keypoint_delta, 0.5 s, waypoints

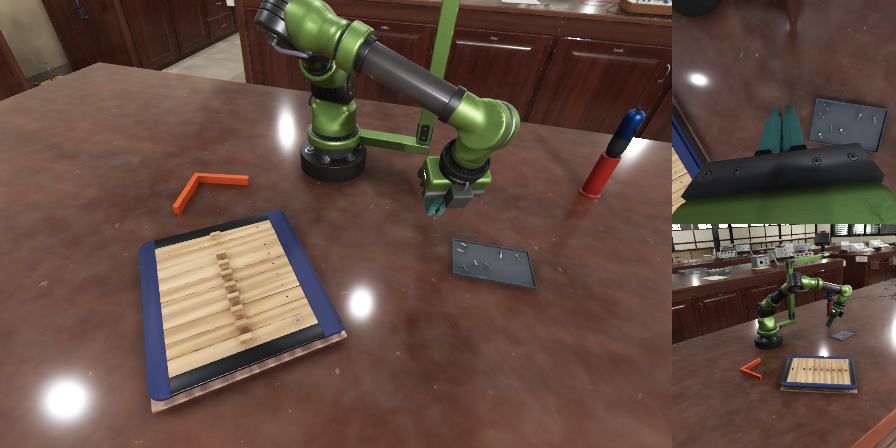R 187 400 511, -4 91 41, 100 0 9, 6. Camera 508, 2 66 75, 100 -2 0

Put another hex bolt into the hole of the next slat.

R446517487413461508391461530
